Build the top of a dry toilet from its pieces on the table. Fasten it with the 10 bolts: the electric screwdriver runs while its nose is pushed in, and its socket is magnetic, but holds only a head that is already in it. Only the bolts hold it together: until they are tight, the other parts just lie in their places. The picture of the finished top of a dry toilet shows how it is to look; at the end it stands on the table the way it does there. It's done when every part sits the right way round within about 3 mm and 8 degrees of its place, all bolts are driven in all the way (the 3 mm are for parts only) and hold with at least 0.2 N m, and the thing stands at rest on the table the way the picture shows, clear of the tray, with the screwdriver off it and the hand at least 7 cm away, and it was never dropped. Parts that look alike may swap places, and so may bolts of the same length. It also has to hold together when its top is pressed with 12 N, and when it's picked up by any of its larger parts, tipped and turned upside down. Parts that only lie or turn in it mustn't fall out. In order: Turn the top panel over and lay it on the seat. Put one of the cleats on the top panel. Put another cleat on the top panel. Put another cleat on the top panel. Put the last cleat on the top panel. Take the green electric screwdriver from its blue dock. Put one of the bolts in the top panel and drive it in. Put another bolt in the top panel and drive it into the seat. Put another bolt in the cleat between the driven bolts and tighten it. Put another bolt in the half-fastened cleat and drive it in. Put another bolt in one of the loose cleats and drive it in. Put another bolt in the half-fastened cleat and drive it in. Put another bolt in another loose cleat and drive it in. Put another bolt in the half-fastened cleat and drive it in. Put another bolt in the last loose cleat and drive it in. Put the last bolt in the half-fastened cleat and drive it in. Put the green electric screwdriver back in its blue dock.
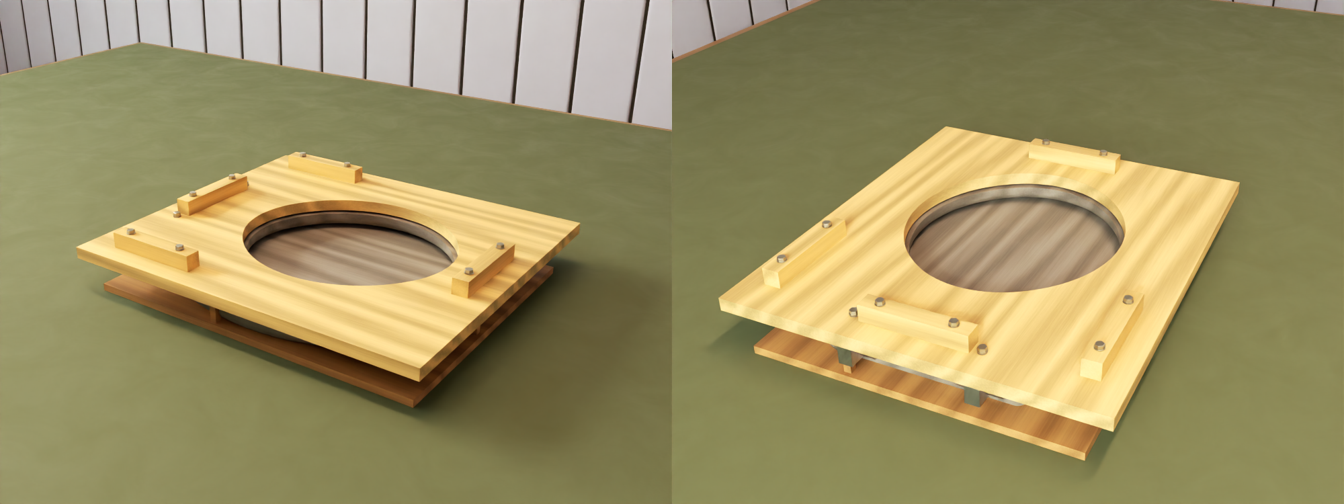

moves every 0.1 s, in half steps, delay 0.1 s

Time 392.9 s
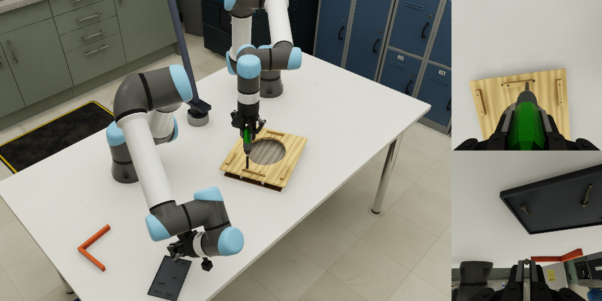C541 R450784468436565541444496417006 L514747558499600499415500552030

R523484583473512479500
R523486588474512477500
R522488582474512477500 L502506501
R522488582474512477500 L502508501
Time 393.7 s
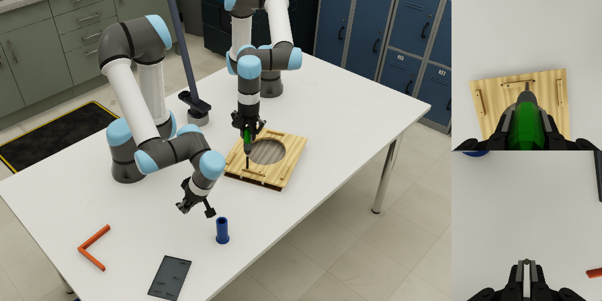C541 R459778502465592519429487431006 L514747557499600499415500552030

R524486586474512477500
R522486587476512478500
R521482584476512478500 L498506499
R520482581476512478500
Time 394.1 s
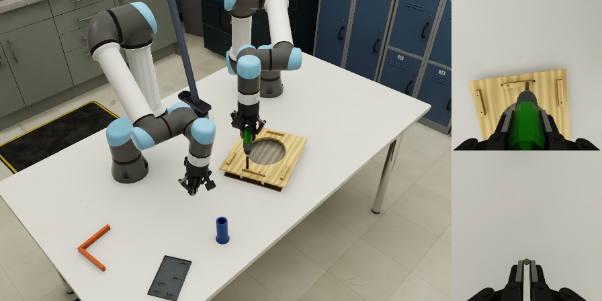C541 R465775523484599500420487442006 L514747558499600499415500552030

R522482582473512479500
R523484583473512479500 L500506500
R525484584476512478500
R522486585476510478500 L500506500
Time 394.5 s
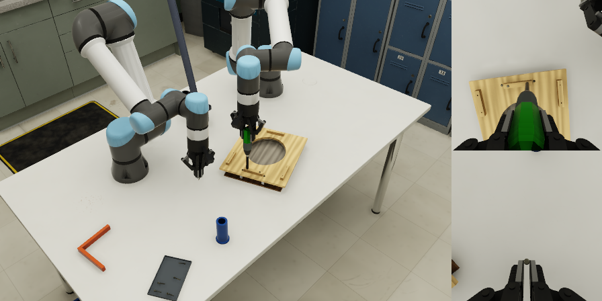C541 R469771541499598480413490452006 L514747557499600499415500552030

R522486585476510478500
R522486582476512478500 L499508502
R521488579476512480500
R518492571480510482500
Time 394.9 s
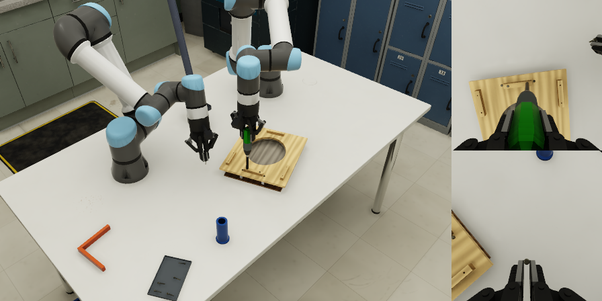C541 R474768559513591462408496461006 L514747558499600499415500552030

R513496543488504489500 L502506501
hold
R501500498500500500500 L500508500
R501500498
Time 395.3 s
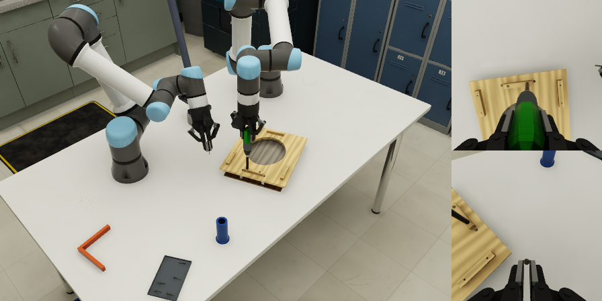C541 R476767567517587454407500464006 L514747558499600498415500552030

hold
hold
hold
hold
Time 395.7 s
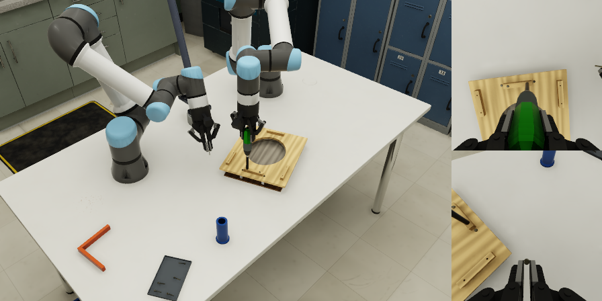C541 R476767567517587454407500464006 L514748557499600499415500552030

L502508501
hold
hold
hold
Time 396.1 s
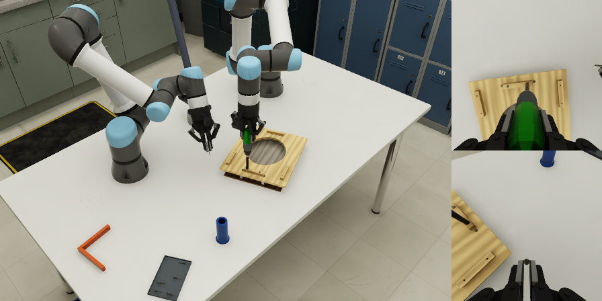C541 R476767567517587454407500464006 L514748557499600499415500552030

hold
L500508500
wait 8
R507500504 L500502500
R517502507 L500492500
R536502513 L500478504
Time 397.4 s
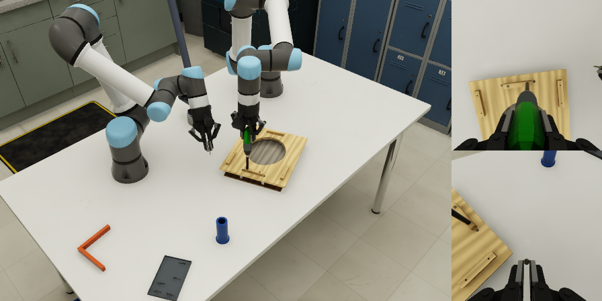C541 R478767567517587454407500464006 L514747557499600499415500552030

R557504521 L502464508
R566510524 L519458528
R564518521 L539470555
R547530514 L551474573
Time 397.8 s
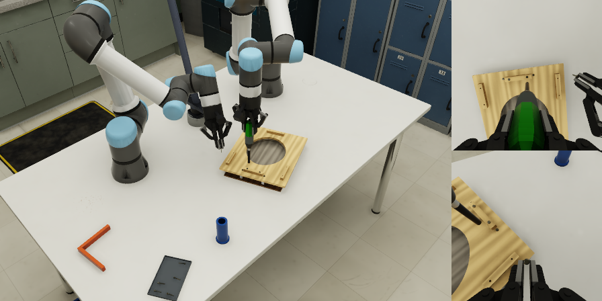C541 R489769572517587454407499464006 L517741562499600499415500553030

R524540506 L557474580
R507542499 L554476577501500498500
R501534498 L547478569
R500522500 L533484548501500498500
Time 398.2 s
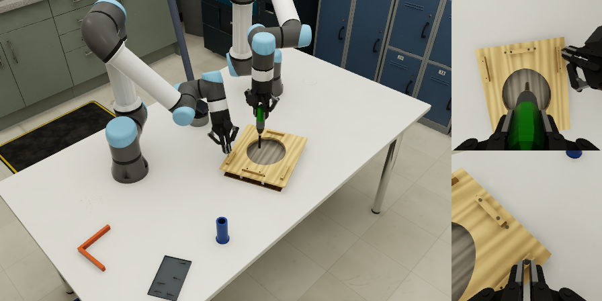C541 R494777573517587454407499464006 L528736578499600498415500553030

hold
R500502500 L504498502
hold
hold
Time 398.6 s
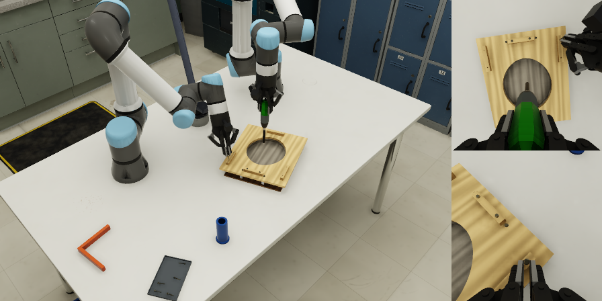C541 R494779573517587454407500464006 L531735583500600498415501552030

L500498500
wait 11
R500504500
R500506500
R499506502
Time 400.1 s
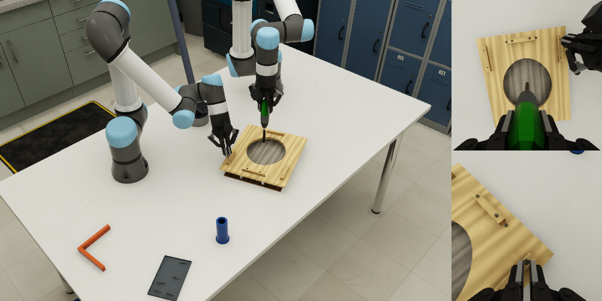C541 R494779573517587454407500464006 L531735583500600498415501553030

R499508502
R500508500
R500508500
R500508500
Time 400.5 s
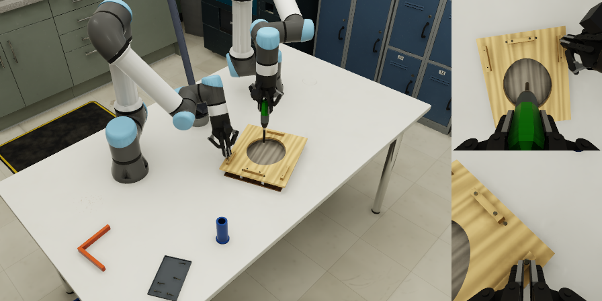C541 R494781573517587454407500464006 L531735583500600498415501553030

R499506502
R500504500
hold
R500500500
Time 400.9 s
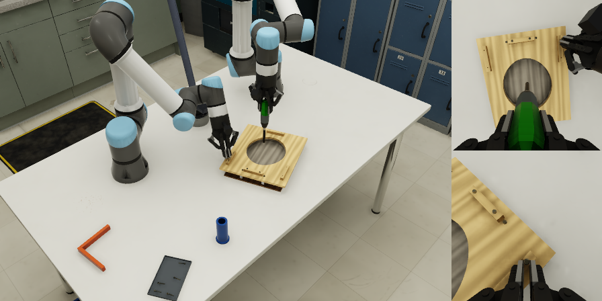C541 R494782573517587454407500464006 L531735583500600498415501553030

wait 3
R500502500
R500504500
R500504500
R500504500
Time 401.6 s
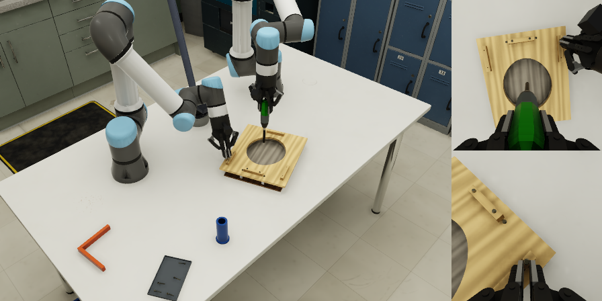C541 R494782573517587454407500464006 L531735583500600498415501553030

hold
R500500500500500500504
hold
hold
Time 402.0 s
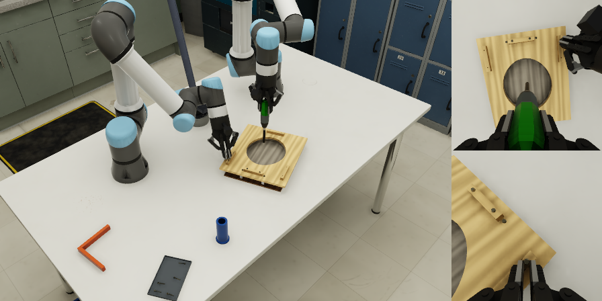C541 R494783573517587454407500464010 L531735583500600498415501553030

hold
hold
hold
hold
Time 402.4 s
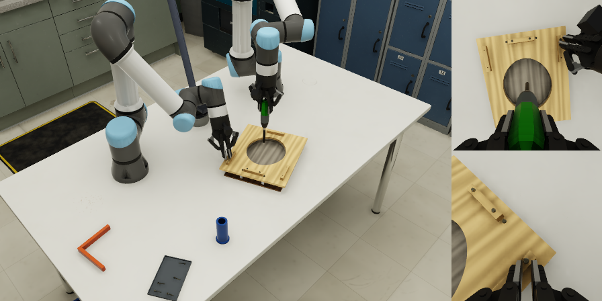C541 R494783573517587454407500464011 L531735583500600498415501553030

hold
hold
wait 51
R500492500
R500480500500500500496
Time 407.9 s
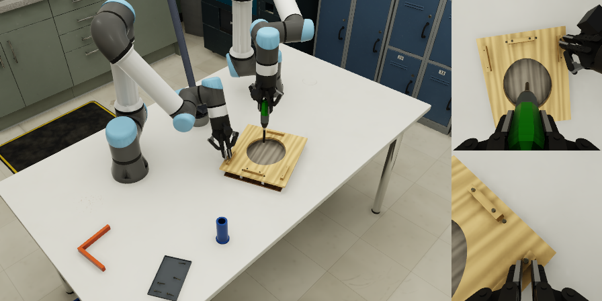C541 R494783573517587454407500464011 L531735583500600498415501553030

R502474501496498498500
R506474506491494495500
R510484515482488491500
R513496523475484487500
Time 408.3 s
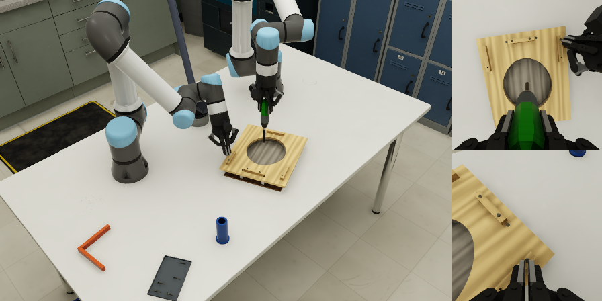C541 R495778573520585452407500462003 L531735583500600498415501553030

R512506525474482486500
R514508524472482485500
R514508524472482485500 L490498497
R514508524474482486500 L478498490
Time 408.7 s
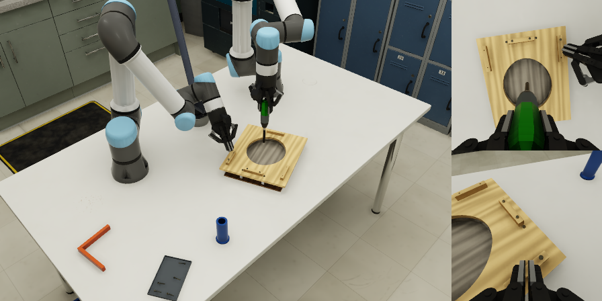C541 R498778579537571439414501449003 L531735583500600498415501553030

R513514518479486489500 L454500484
R507522513486490492500 L430502478
R503524506491494495500 L413498471
R501524503 L407494466
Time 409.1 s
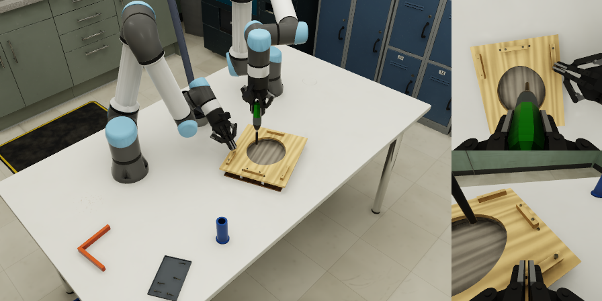C541 R500781583547560435419500441003 L519735579500600498415501553030

R502518501 L405494462
L403498461
L424508473
L461522488
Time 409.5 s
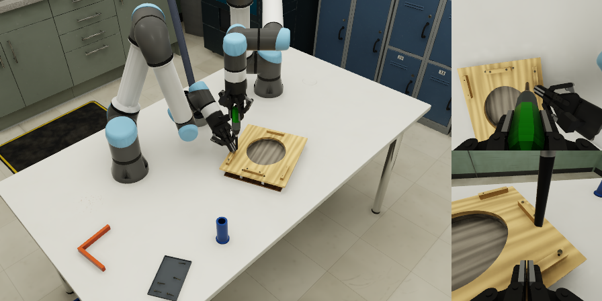C541 R500783583548558434419500441001 L498735571500600499415501553030

L488520496
R500504500502500501497
L500498500
hold
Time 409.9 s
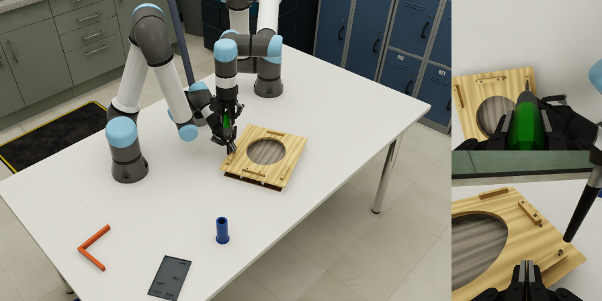C541 R500783583548558434419500441000 L496738570499600498415500553030

hold
hold
hold
hold
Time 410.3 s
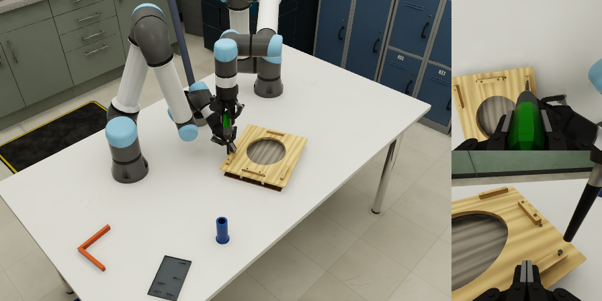C541 R500783583548558434419500441000 L495738570499600498415500553030

hold
hold
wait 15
L500500500
L500508500
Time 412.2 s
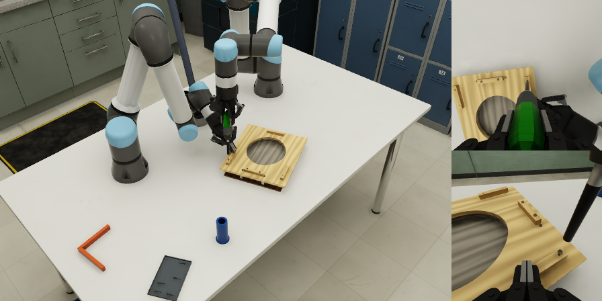C541 R500783583548558434419500441000 L496738570499600498415500553030

L500518500
L500524500
L500524500
L502522501
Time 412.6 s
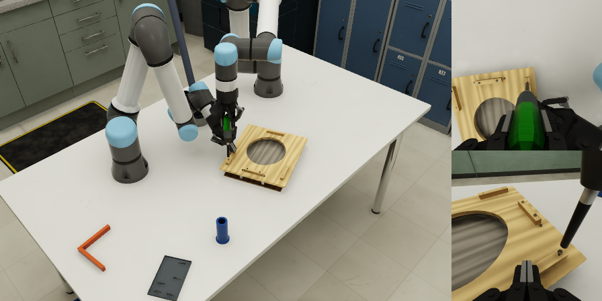C541 R500783583548558434419500441000 L496743570499600498415500553030

L502516501
L500512500
L500510500
L500514500
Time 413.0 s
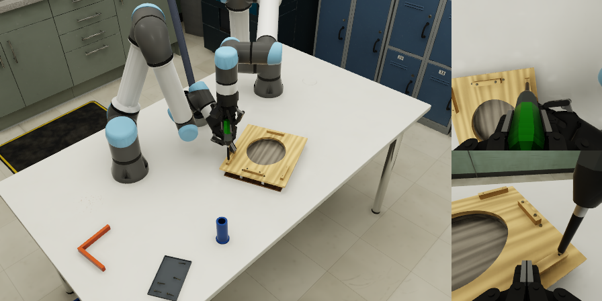C541 R500783583548558434419500441000 L496745570499600498415500553030

L501514503
hold
hold
hold
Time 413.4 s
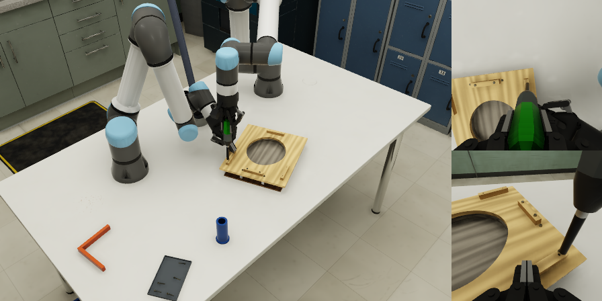C541 R500783583548558434419500441000 L496746570499600498415500553030

hold
hold
hold
hold
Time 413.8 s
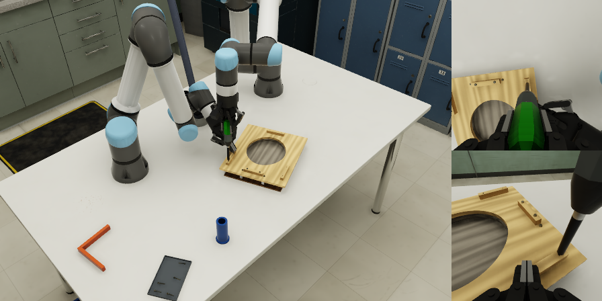C541 R500783583548558434419500441000 L496746570499600498415500553030

hold
hold
hold
hold
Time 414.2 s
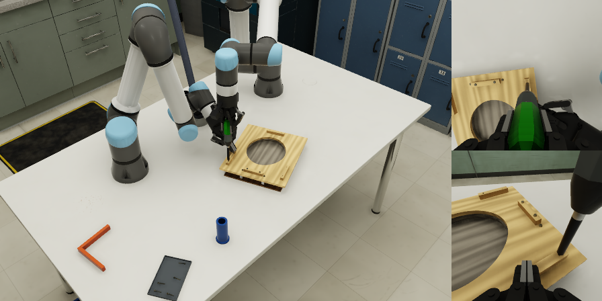C541 R500783583548558434419500441000 L496746570499600498415500553030

hold
hold
hold
hold
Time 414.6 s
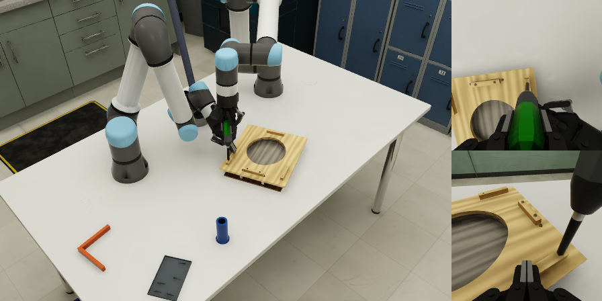C541 R500783583548558434419500441000 L496746570499600498415500553030

hold
hold
hold
hold
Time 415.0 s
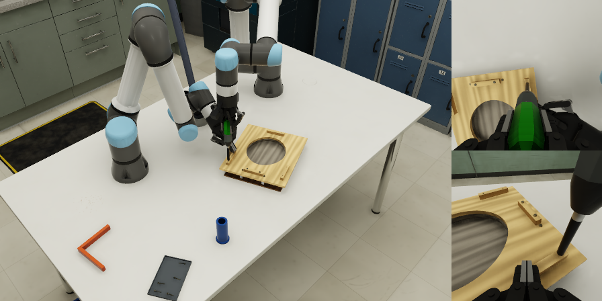C541 R500783583548558434419500441000 L496747570499600498415500553030

hold
hold
hold
hold
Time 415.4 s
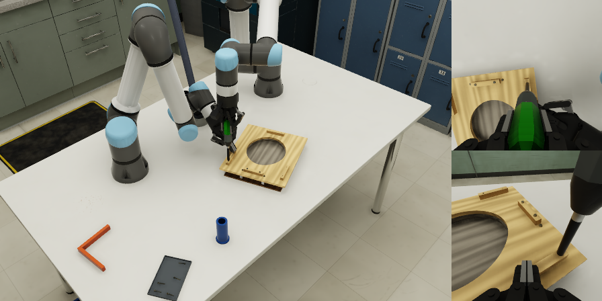C541 R500783583548558434419500441000 L496747570499600498415500553030

hold
hold
hold
hold
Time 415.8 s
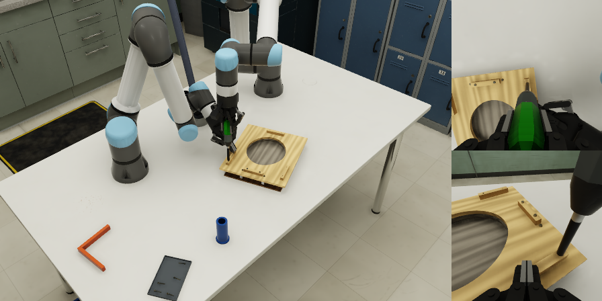C541 R500783583548558434419500441000 L496747570499600498415500553030

hold
L500506500
L499508502
hold
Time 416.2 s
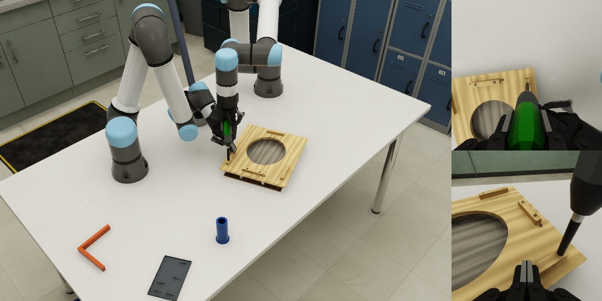C541 R500783583548558434419500441000 L496747570499600498415500553030

hold
hold
hold
hold
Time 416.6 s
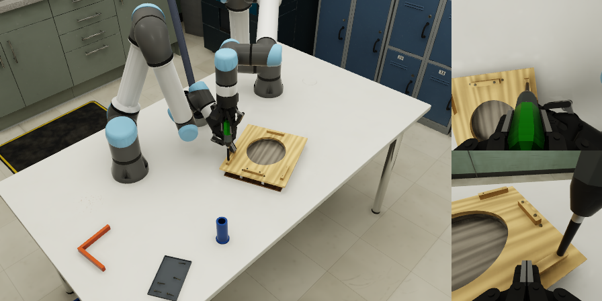C541 R500783583548558434419500441000 L496747570499600498415500553030

hold
hold
hold
hold
